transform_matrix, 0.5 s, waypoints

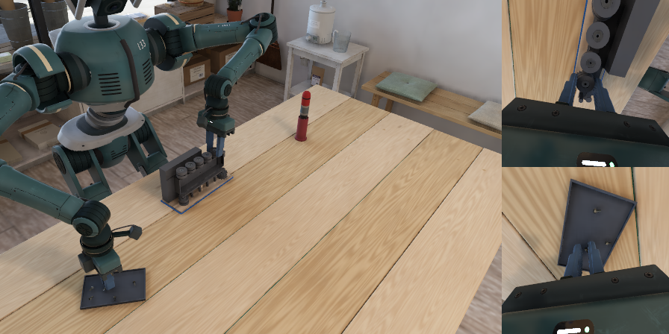R 475 -352 26, 0 0 -100, 99 -14 0, 12. L 365 117 130, 1 -9 -100, -100 -5 0, 29. Base. Camera 1121 -616 850, -51 62 -60, 75 66 4
right matrix: 0.137 0.991 -0.002 0.475 0.991 -0.137 -0.004 -0.352 -0.004 -0.001 -1.000 0.026; gripper: 0.012
left matrix: 0.048 -0.999 0.008 0.365 -0.995 -0.049 -0.088 0.117 0.088 -0.003 -0.996 0.130; gripper: 0.029
base: 0.000 0.000 0.000

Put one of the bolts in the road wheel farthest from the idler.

right matrix: 0.137 0.991 -0.002 0.475 0.991 -0.137 -0.004 -0.351 -0.004 -0.001 -1.000 0.013
left matrix: 0.049 -0.999 0.002 0.364 -0.995 -0.049 -0.087 0.117 0.087 0.002 -0.996 0.129; gripper: 0.020
